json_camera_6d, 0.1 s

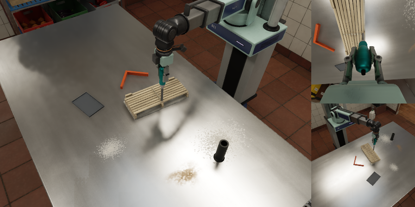R 32 -124 1138, -1 66 75, 48 66 -58, 34. Base. Camera 987, 0 -66 -75
{"arm": {"position": [0.032, -0.124, 1.138], "rotation": [0.875, -0.356, 0.327, 0.484, 0.659, -0.575], "gripper": 0.034}, "base": [0.000, 0.000, 0.000]}

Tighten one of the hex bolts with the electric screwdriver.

{"arm": {"position": [0.033, -0.122, 1.141], "rotation": [0.875, -0.356, 0.327, 0.483, 0.659, -0.576], "gripper": 0.024}, "base": [0.000, 0.000, 0.000]}
